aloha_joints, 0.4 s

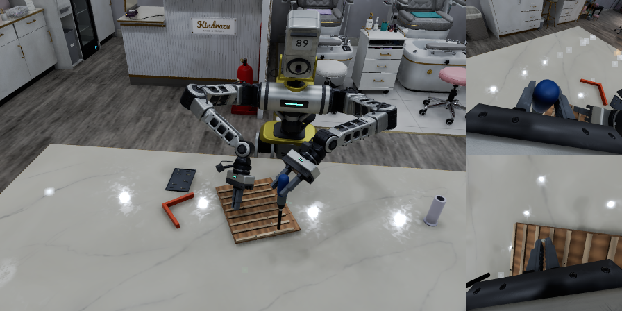R joints 112 36 -125 104 -111 58 -54, 541 -185 62, 50 -8 -86, -67 -66 -33, 6. L joints 106 19 -101 72 -79 32 6, 642 -39 244, 57 -63 -53, -74 -67 0, 34. Torso joints 281. Base. Camera 1492 -57 940, -82 -12 -57, -15 99 0
[1.852, 0.340, -1.760, 1.254, -1.380, 0.558, 0.105, 0.31, 1.951, 0.637, -2.181, 1.817, -1.934, 1.015, -0.948, 0.06, 0.281, 0.000, 0.000, 0.000]

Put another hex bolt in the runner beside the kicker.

[1.853, 0.341, -1.760, 1.256, -1.380, 0.558, 0.106, 0.00, 1.935, 0.591, -2.185, 1.757, -1.960, 0.867, -1.445, 0.00, 0.282, 0.000, 0.000, 0.000]
